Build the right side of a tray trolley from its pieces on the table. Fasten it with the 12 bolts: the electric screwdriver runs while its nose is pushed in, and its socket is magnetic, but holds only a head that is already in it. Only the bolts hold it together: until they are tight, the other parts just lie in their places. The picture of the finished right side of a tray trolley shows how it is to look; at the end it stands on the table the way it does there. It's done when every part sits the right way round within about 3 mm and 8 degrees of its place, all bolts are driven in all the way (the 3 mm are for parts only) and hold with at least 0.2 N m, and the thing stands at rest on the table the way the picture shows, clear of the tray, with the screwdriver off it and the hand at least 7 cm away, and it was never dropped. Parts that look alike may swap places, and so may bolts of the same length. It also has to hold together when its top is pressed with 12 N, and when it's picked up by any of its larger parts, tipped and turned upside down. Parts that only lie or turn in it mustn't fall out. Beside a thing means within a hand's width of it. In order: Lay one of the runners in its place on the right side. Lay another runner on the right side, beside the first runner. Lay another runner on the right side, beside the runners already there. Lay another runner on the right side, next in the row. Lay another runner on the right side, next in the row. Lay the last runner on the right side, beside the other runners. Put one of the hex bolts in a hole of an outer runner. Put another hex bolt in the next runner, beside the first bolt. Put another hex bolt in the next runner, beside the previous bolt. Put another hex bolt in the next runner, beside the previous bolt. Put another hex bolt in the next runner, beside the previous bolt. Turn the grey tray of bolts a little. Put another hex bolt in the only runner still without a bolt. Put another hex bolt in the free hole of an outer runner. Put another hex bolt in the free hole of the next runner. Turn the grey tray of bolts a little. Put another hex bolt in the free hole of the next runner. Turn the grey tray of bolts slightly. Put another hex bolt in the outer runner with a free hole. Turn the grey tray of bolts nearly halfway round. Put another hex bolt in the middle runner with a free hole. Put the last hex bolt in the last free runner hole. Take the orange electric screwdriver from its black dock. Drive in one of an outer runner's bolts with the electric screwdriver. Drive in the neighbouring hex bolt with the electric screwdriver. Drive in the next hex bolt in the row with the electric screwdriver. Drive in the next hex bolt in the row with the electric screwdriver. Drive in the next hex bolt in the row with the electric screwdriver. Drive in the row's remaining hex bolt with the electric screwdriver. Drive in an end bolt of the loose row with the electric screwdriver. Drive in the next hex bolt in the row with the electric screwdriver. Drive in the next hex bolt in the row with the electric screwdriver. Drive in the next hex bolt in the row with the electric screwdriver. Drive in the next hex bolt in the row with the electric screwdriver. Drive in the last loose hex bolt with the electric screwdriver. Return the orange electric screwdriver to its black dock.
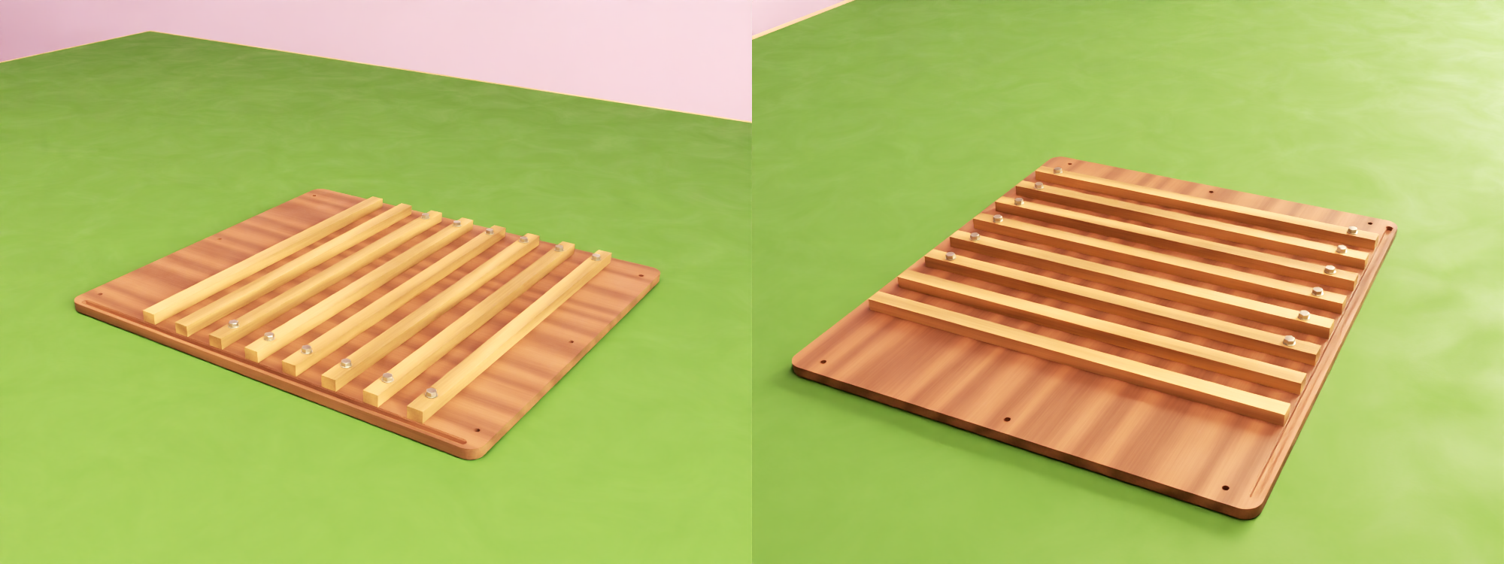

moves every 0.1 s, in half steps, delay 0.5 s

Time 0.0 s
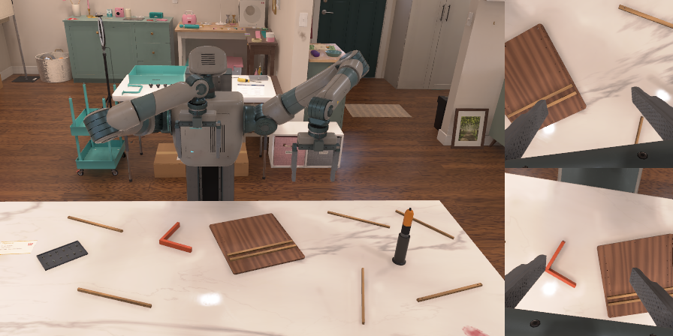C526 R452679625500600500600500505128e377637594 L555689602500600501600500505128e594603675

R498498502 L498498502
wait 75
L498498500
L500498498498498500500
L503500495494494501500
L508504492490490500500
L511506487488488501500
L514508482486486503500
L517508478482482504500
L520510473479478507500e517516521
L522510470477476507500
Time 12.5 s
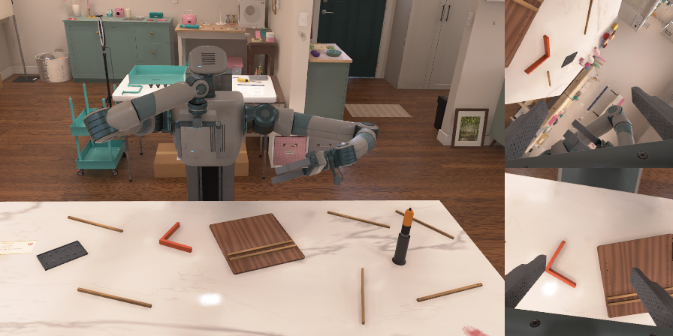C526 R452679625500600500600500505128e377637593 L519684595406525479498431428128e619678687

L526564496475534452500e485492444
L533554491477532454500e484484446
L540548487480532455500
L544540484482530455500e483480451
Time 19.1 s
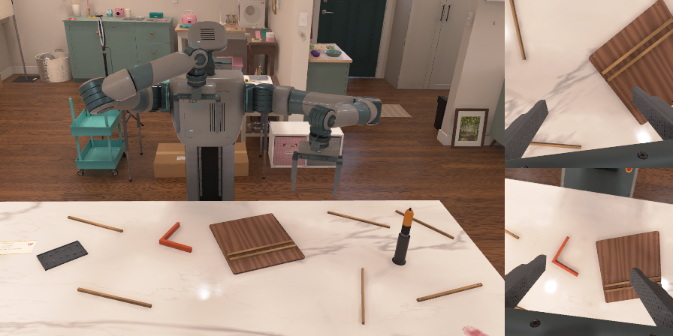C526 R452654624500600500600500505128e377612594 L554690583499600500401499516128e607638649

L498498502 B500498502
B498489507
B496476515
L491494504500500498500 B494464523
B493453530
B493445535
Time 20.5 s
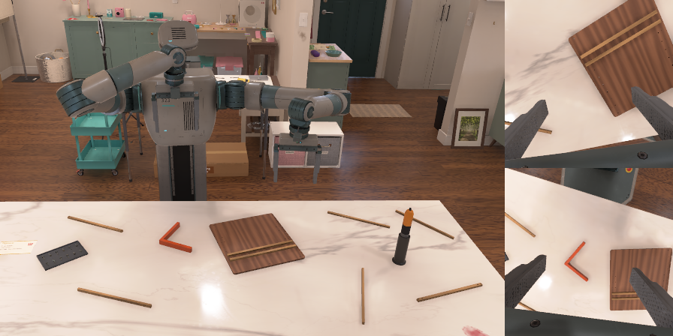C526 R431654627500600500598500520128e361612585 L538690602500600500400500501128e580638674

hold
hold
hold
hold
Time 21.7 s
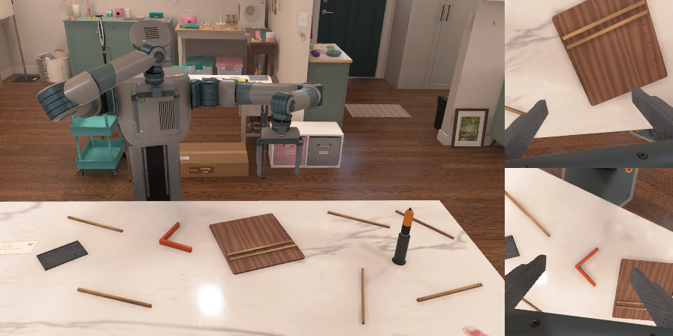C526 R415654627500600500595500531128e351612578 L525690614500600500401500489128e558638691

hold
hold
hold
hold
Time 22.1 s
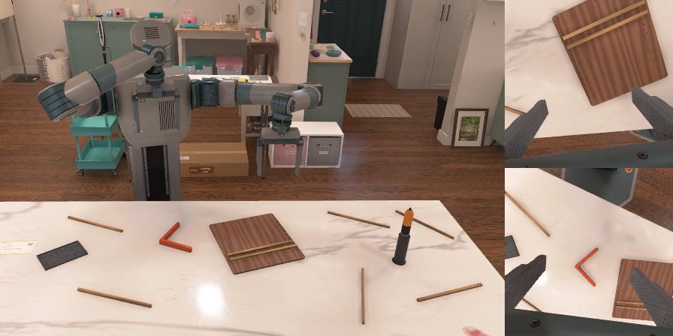C526 R416654627500600500595500531128e351612578 L525690614500600500401500489128e558638691

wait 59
R498500500500500500460
R497504495500504500460
R497512486498512500460e484496500
R497524470496522501460e466480504
R500538453494534499460e453466509
R501552432491546498468e452480505
R499564416489558498500
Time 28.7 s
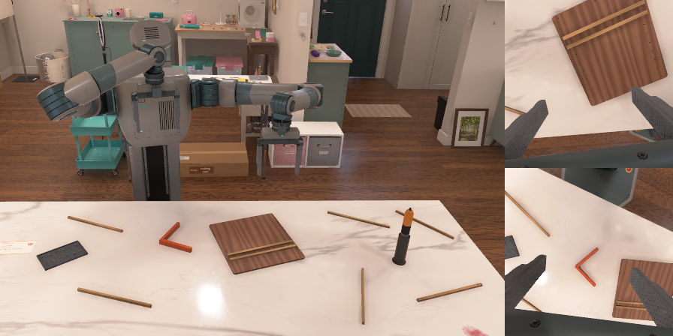C526 R416654627500600500595500531126e351612578 L525690614500600500401500489128e558638691

R499574406489564498500
R501580403487566499500
R501582403487566497500
R501580405485566495500e485538489
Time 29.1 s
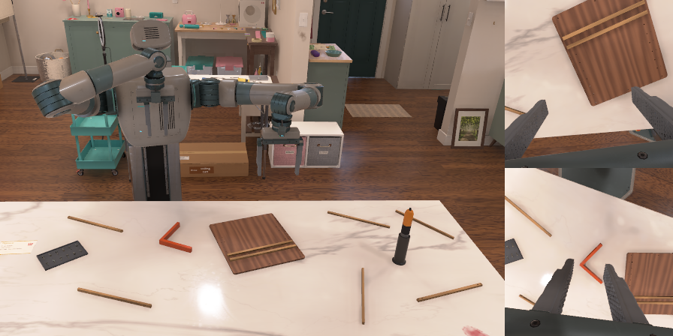C526 R416658622499600499598501519046e347608578 L525690614500600500401500489128e558638691

R501580405486566493500
R501582405486566493500
R501586405486564493500
R501586405484562491500
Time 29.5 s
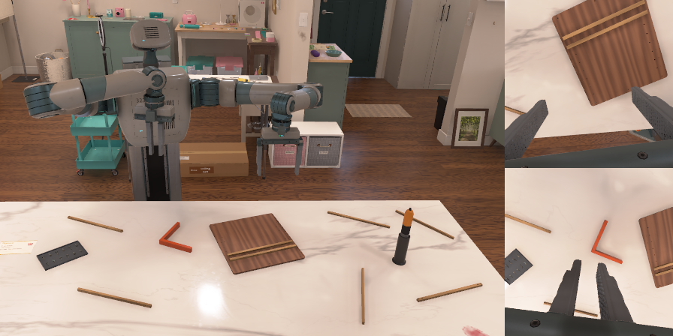C526 R416672605498600493598501481024e340612577 L525690614500600500401500489128e558638691

R500586410484562491500
R498588412485562489500
R499588414485560489500
R501588414485560487500
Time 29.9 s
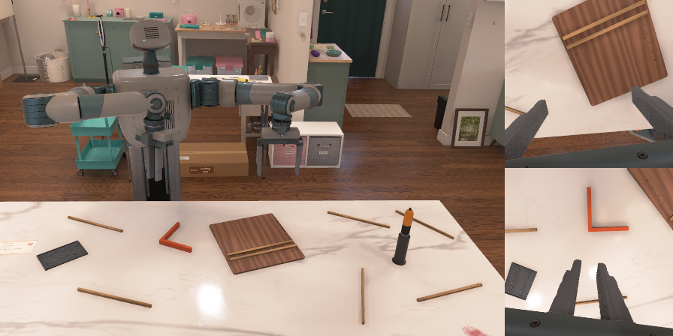C526 R417687588496599487582496443024e338619575 L525690614500600500401500489128e558638691

R501590414485558487500e509574494
R501592416485558487500
R500594418484556485500
R500590420482556486500
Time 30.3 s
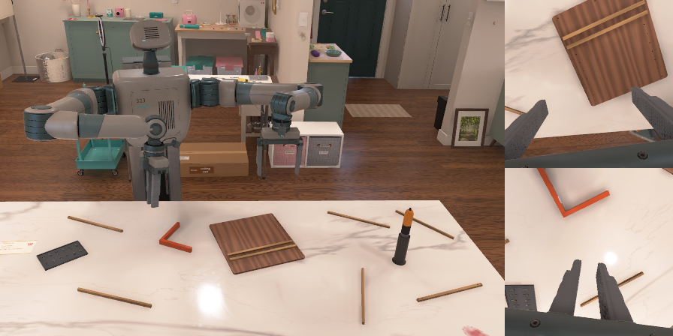C526 R417703571493598480553487416024e338629573 L525690614500600500401500489128e558638691

R500582428484550485500
R502572436487542487500
R502556452490532490500
R503540467492522494500
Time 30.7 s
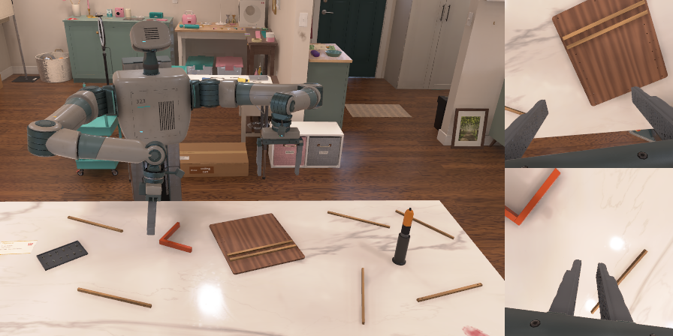C526 R417720555492596475518477404024e339642572 L525690614500600500401500489128e558638691

R502524483495514495500
hold
hold
hold
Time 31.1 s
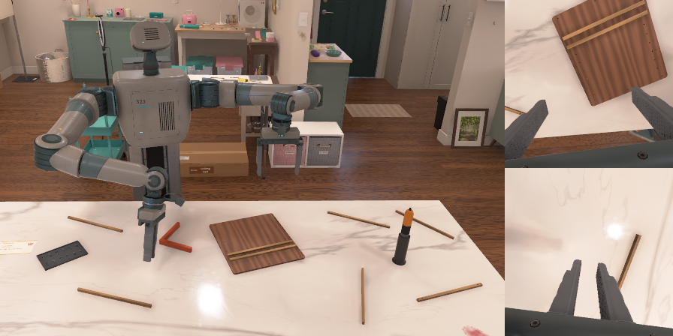C526 R418735541490595470485468406024e342653572 L525690614500600500401500489128e558638691

hold
hold
hold
R498498500
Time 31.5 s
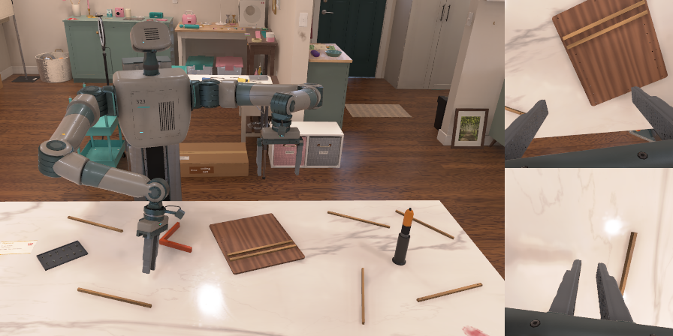C526 R418741536490594468473466410024e343657572 L525690614500600500401500489128e558638691

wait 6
R493500495502500500500
R483502488506500499500
R463506472513498495500
R441510458521498493500
R426514447527498492500
R421514440530498489500
R423514442530498489500
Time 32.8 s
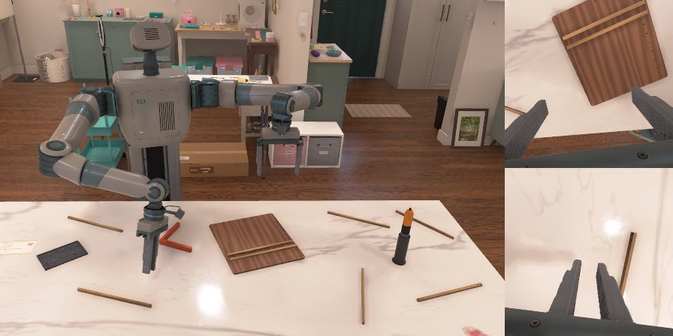C526 R418741536490594468473466410024e343657572 L525690614500600500401500489128e558638691

R430514446528500489500
R446518459521500493500
R463520472513500495500
R480524486
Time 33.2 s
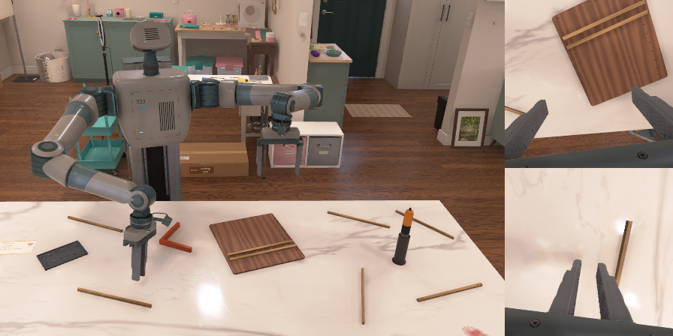C526 R409743529493598479474478406024e336659572 L525690614500600500401500489128e558638691

R488528494
R494524499
R496518501
R498510500
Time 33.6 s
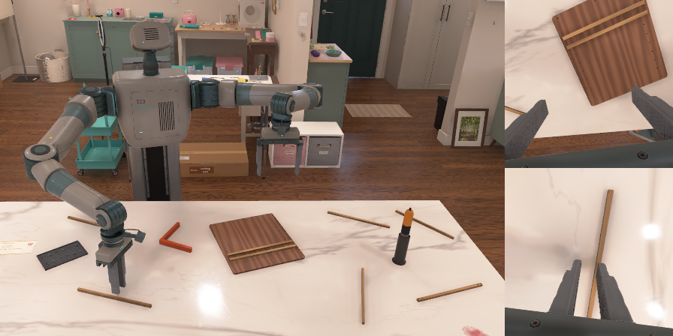C526 R397747519499600497473497404024e332662573 L525690614500600500401500489128e558638691

hold
hold
R498500502500500500476
hold
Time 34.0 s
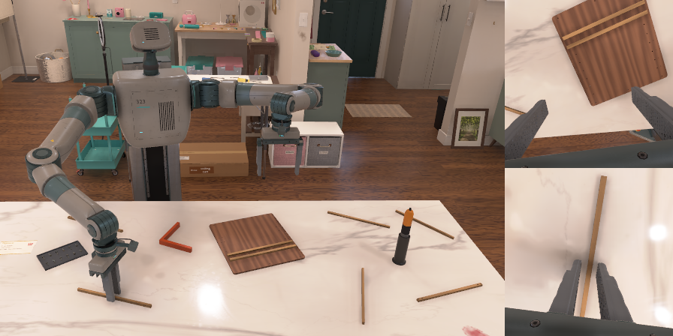C526 R394752517501600500473500404024e332665573 L525690614500600500401500489128e558638691

hold
hold
hold
hold
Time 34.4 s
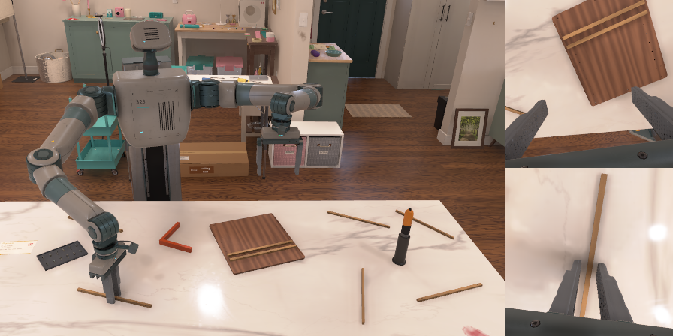C526 R394753517500600500473500404024e333666573 L525690614500600500401500489128e558638691

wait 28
R498498500 L496498501500500500460
R498492500 L485494499499498504460
R498484500 L470492495496498511460
R505468505500496498500 L448486489494496520460
R515454511502490498500 L429482483492494527460
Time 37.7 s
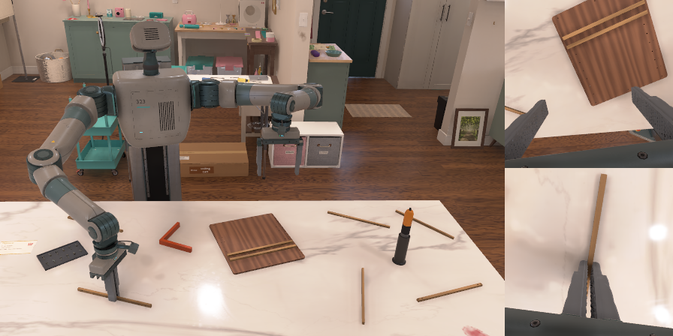C526 R394753517500600500473500404006e333666573 L525690614500600500401500489128e558638691

R533440519501480496500 L404476477490492535478e497502486
R551434527502472491500 L387470472489490543500
R573432543502460489500 L378468468489490550500
R586432554501450485500 L374466467487490552500
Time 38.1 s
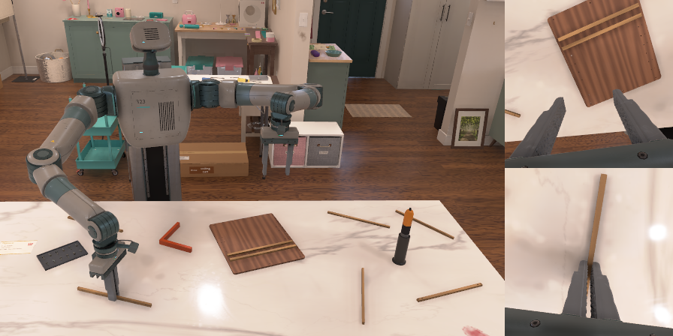C526 R394751517500600500474500404006e333665573 L522689613496600498401495488058e558639691

R596432562500442484500 L373464465487490552500
R595432567500440482500 L373464465490490554500
R590432570498438480500 L371462464490490554500e495528479
R583430576497436478500 L375462463491492551500
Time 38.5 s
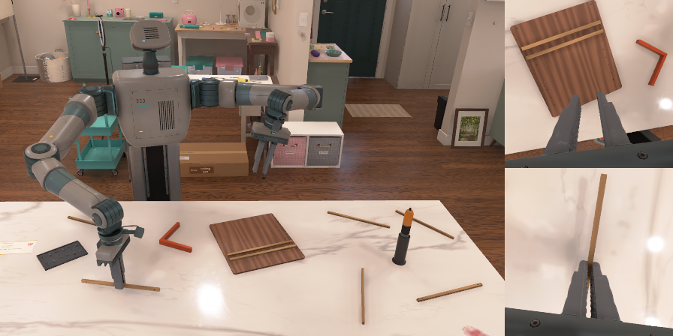C526 R401741520504600501487501401006e333660573 L505685609474596492405473484026e558639690

R576432583495434477500 L388464468492492547500
R572432590493434477500 L404470477493494541500
R564430594491436477500 L431478485495496530500
R557428598488436476500 L453482492495498522500
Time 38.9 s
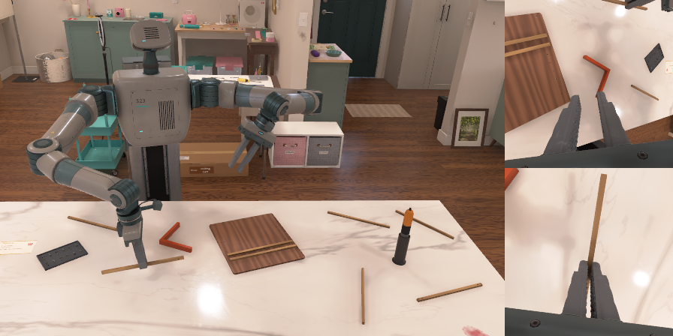C526 R419729531513599503523500403006e336656572 L482679602445582483420443481026e558643687

R549426600488436474500 L472490496
R544426605486436474500
R537426609484438475500e494484499
R529426610482438475500
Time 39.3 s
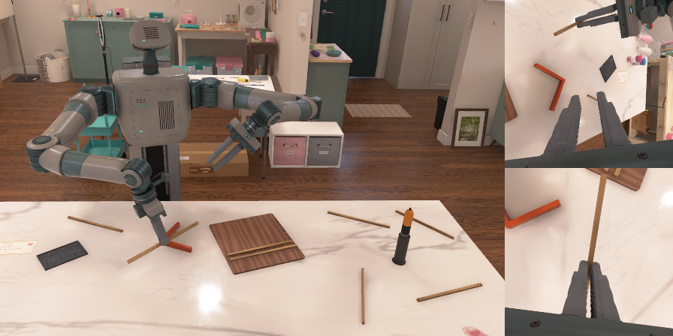C526 R433717546525597507560490420006e336653572 L463674596426563476439423481026e556648683

R522426614482440473500
R516428617480442474500 L498496502
R508430617480446474500
R501434615480448476500
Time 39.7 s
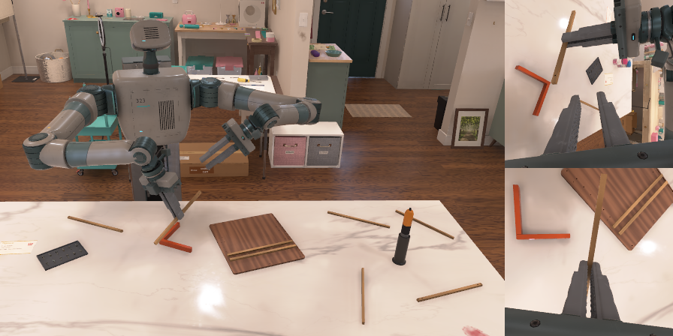C526 R442704564536593510583473452006e335651572 L459672595422558475445418482026e556651682

R498442601481454478500
R495452585483462481500
R494464563489472486500
R495476542492482492500
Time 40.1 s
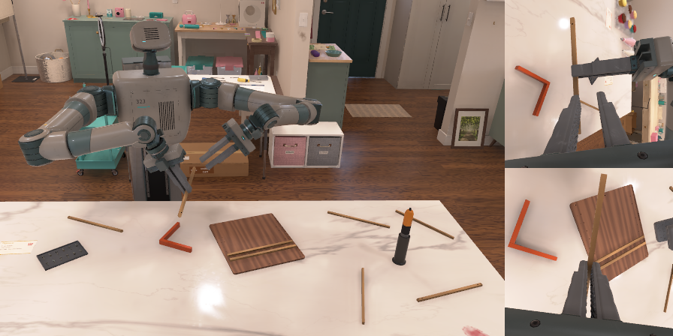C526 R447691585546588513589455489006e333648572 L459672595422558475445418482026e556652682

R495488524497490495500
hold
R497498505500498500500
hold
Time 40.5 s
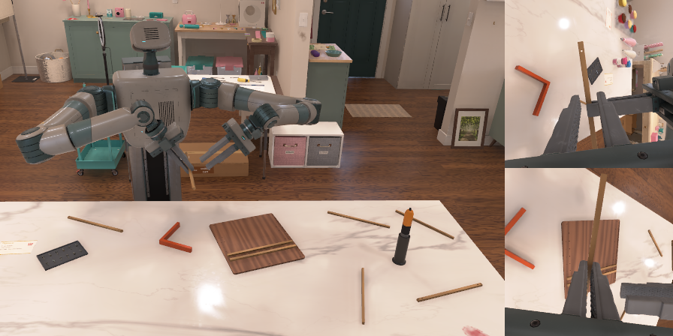C526 R447681603553583517581444519006e331646572 L459672595422558475445418482026e556652682

hold
hold
hold
hold
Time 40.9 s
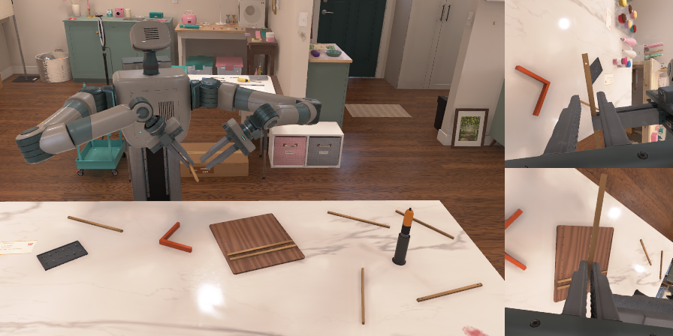C526 R446679607555582518578442525006e331646572 L459672595422558475445418482026e556652682

hold
L494500501
L485504499
L475510498500498500500
L466516493
L461520490
L463522490e487502472
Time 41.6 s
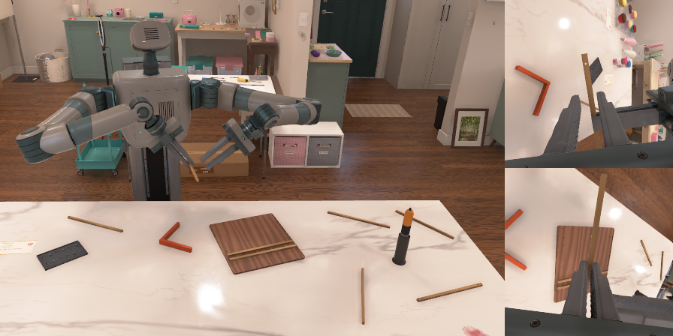C526 R446679607554582518578443526006e331645572 L459672595422558475445418482026e556652682

L469518491
L478512495
L485508499
hold
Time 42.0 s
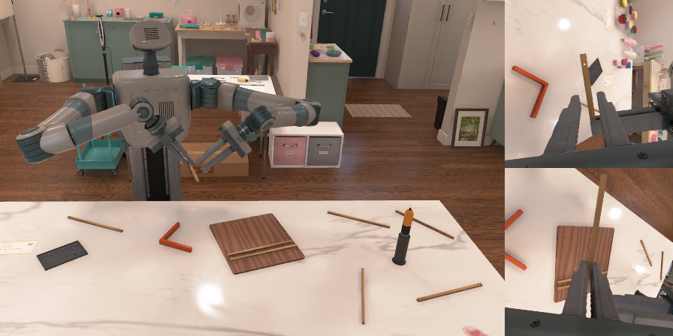C526 R446679607554582518578443526006e331645572 L455674594422558474445418482026e555652680

hold
hold
L498498500500500500474
hold
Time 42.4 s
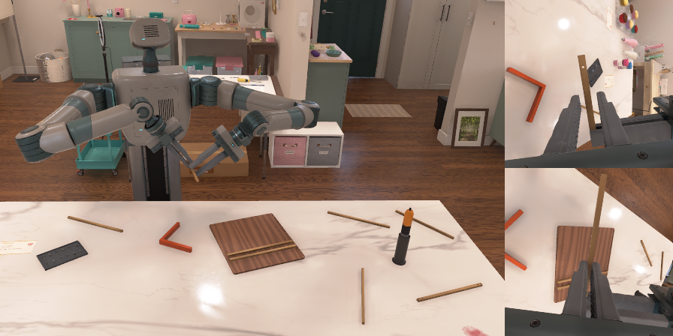C526 R446679607554582518578443526006e331645572 L450678592422558474445418482026e554653676

hold
hold
hold
hold
hold
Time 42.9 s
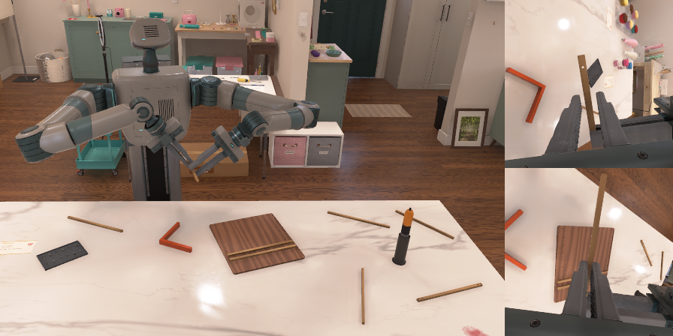C526 R446679607554582518578443526006e331645572 L450678592422558474445418482010e553653676

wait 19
L497498503502498500500
R498498500500500500518
hold
hold
hold
hold
R496494501
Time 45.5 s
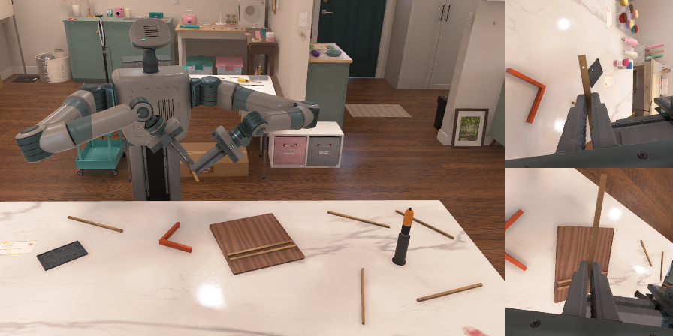C526 R446678607554582518578443526006e331645572 L450678592422558474445418482009e553653676

R492488500
R489478496500500498500
R490468492
R503456487501500496500
R520446481502500491500
R545440471503500487500 L498498500499500504500
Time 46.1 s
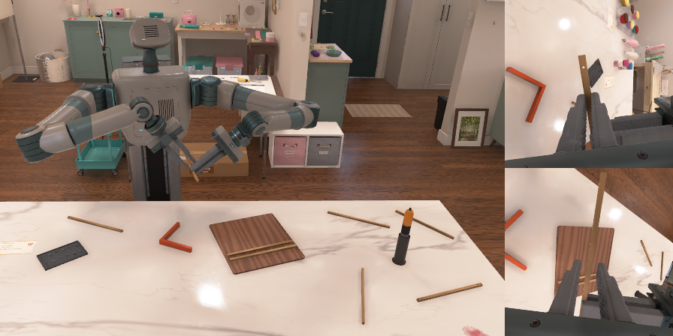C526 R446678607554582518578443526024e331645572 L450678592423558474445418481009e553653676

R565442463504500483500 L500498500496500509500
R577450450507500478500 L498498500492500520500
R578460437508502473500 L498496500490500529500
R563478424509502469500 L497496503488500538500
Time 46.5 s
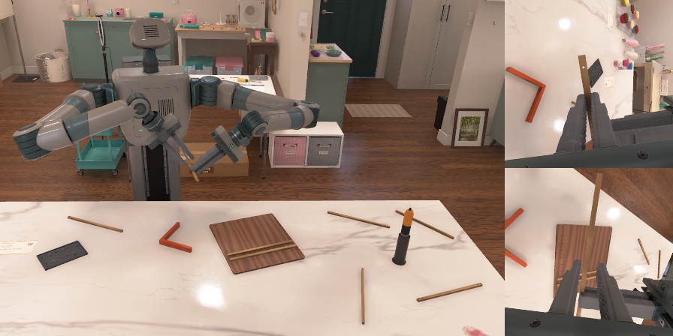C526 R445673605555581518577442526024e330642572 L449678592423558474445418481009e553653676

R542496415509502467500 L498496502487500540500
R514522409509500469500 L498498502488500536500
R489540406509500469500 L497498503490500529500
R468556413508502473500 L497498503494500518500
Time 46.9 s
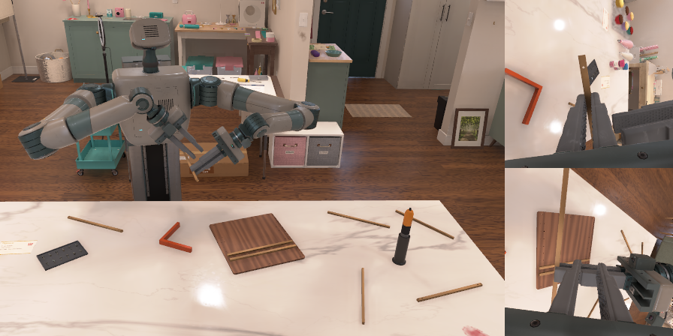C526 R456663598563575521571434524024e335642572 L450678592420553473450415483009e554655678

R456564424507502476500
R458566440504502481500e456578522
R471566455505500485500
R493560477504500489500
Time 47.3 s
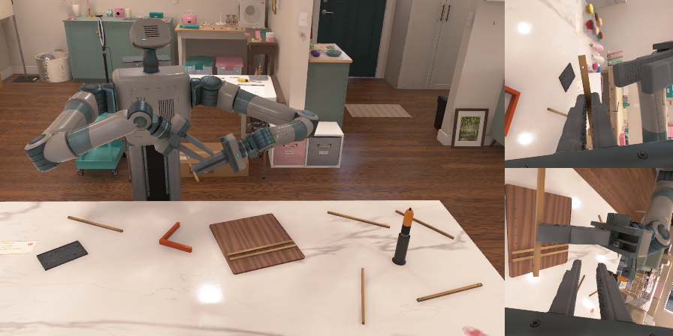C526 R465662583575561526558421519024e336654572 L450678592410531470471405490009e554668685

R517552494
R541544511
R560540521500502498500
R565534524
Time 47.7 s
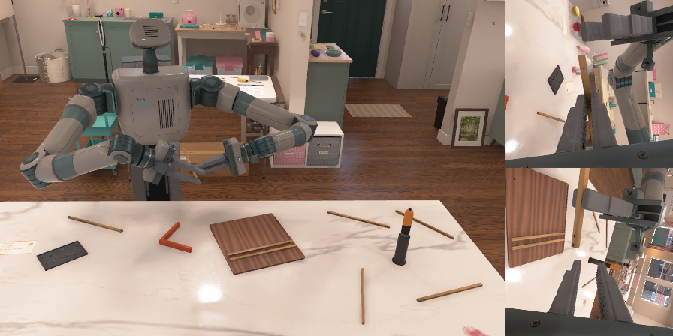C526 R459673569584547528545412515024e327671576 L449678592408523469478403492009e554673687

R561530523
R547520516500500500500
R532514513
R516506509
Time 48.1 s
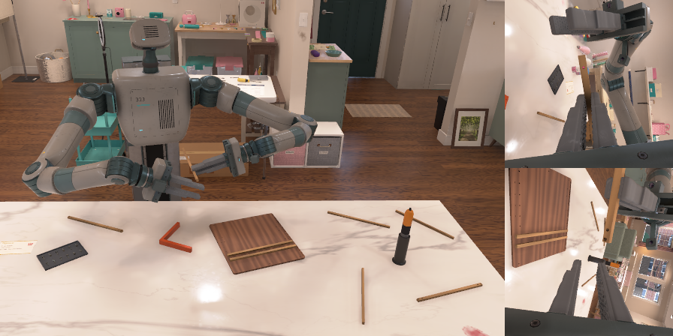C526 R461683566586543529540410513024e328679578 L449678592408523469478403492009e554673687

hold
hold
hold
hold
